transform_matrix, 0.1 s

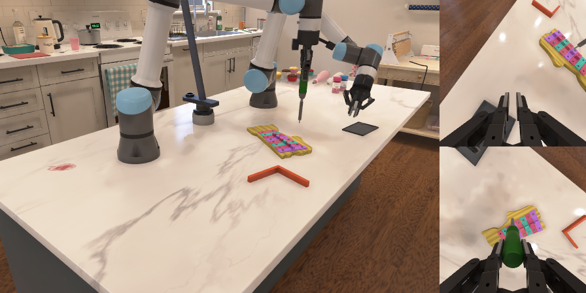R 440 62 273, 1 0 -100, 54 -84 0, 29. L 573 284 103, 4 -63 -78, -91 -35 23, 12. Camera 979 -1115 516, -57 72 -39, 78 62 1
right matrix: 0.843 0.537 0.006 0.440 0.537 -0.843 -0.001 0.062 0.004 0.004 -1.000 0.273; gripper: 0.029
left matrix: 0.415 -0.909 0.039 0.573 -0.698 -0.345 -0.627 0.284 0.583 0.233 -0.778 0.103; gripper: 0.012

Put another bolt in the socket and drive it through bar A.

right matrix: 0.844 0.537 0.002 0.408 0.537 -0.843 -0.006 0.038 -0.002 0.006 -1.000 0.261; gripper: 0.000
left matrix: 0.515 -0.855 0.059 0.573 -0.712 -0.465 -0.526 0.300 0.478 0.229 -0.848 0.101
